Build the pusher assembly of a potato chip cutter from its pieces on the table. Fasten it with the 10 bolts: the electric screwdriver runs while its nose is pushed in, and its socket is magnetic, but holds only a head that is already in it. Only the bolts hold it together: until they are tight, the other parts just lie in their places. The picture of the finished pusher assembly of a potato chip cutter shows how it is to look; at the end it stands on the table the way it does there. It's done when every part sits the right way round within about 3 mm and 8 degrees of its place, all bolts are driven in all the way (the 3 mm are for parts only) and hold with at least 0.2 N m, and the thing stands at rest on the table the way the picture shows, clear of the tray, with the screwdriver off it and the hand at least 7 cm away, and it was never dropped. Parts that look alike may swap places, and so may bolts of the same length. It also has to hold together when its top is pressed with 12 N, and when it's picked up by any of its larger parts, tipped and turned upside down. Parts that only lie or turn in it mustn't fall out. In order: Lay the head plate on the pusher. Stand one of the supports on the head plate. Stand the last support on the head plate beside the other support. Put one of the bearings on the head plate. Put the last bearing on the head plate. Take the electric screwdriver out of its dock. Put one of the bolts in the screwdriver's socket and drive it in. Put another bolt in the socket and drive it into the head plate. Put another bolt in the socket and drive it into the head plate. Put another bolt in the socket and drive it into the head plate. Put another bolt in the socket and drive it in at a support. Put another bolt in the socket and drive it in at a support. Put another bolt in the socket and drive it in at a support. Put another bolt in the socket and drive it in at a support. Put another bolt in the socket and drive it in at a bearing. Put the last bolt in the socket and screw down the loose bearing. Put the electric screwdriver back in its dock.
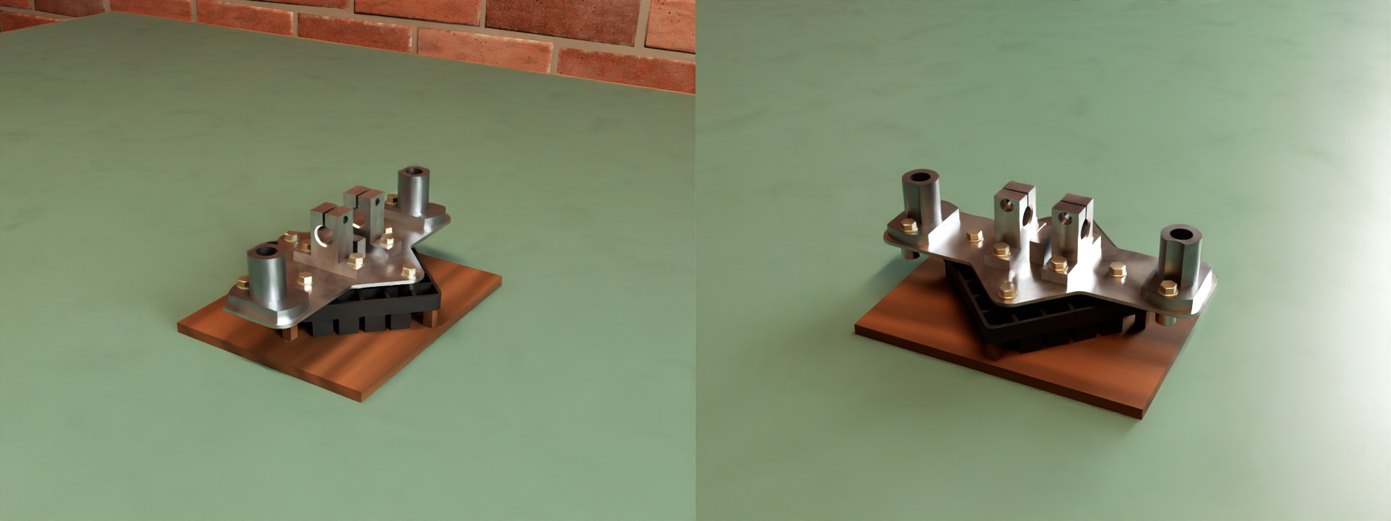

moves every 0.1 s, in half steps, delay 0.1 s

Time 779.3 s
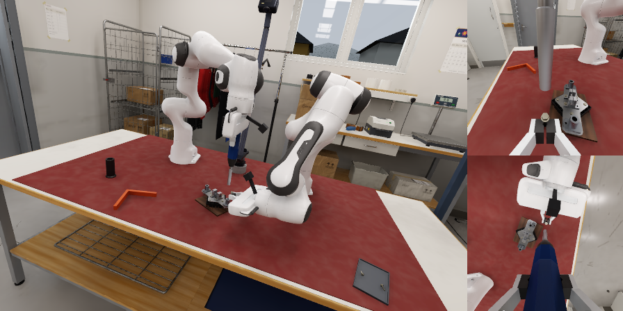C520 R511563445500600500468500405034e455491550 L513613443416518551551500586002e603507470

R500506500 L486500508
R500500500 L495500504
hold
hold
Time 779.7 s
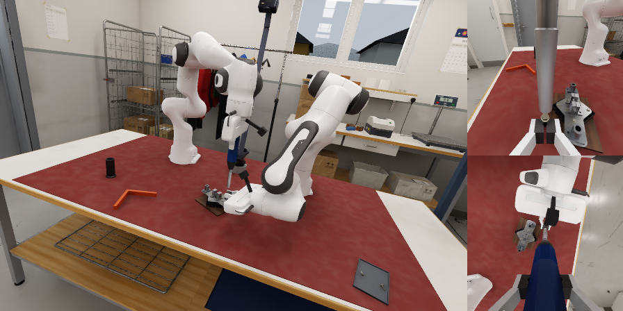C520 R511565445500600500468500405034e455491549 L510614445415518550551500586002e601507470

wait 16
R500500500
R500502500
R500506500
R500510500
R498514501 L500498500
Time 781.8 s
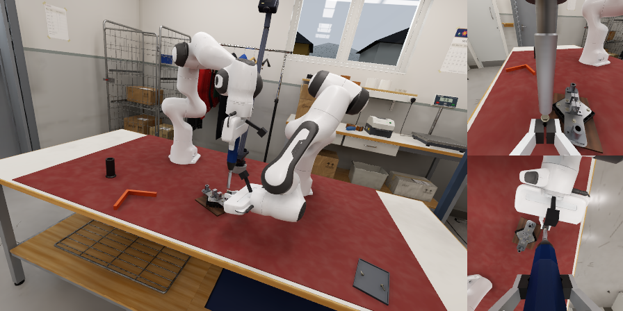C520 R511565445500600500468500405034e455491549 L510614445415518550551500586002e601507470

R500514500
R499510498
R500510500
R500512500
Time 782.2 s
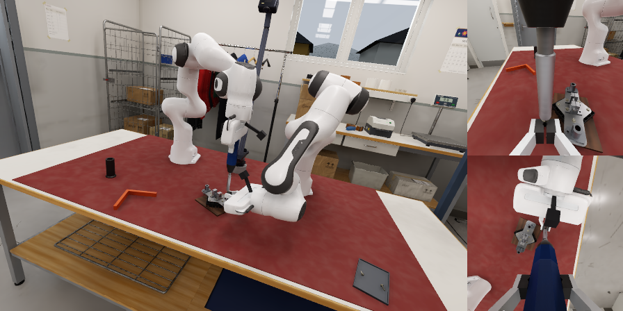C520 R511568445500600500468500405034e455491549 L510614445415518550551500586002e601507470

R500512500
R500512500
hold
R501506502
